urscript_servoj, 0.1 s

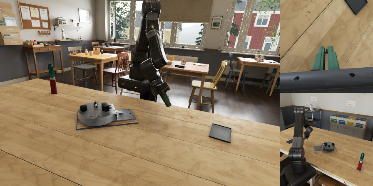R joints -45 50 78 45 43 44, 433 453 872, -15 53 -84, 54 75 38, 6. Torso joints 463. Base. Camera 1221 768 1227, -80 -50 -34, -55 83 5
servoj([-0.7770, 0.8713, 1.3669, 0.7814, 0.7522, 0.7724])
rq_move(241)
set_torso([0.463])
set_base([0.000, 0.000, 0.0000])

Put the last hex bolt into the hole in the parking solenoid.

servoj([-0.7073, 0.8435, 1.3947, 0.6904, 0.7742, 0.6048])
rq_move(247)
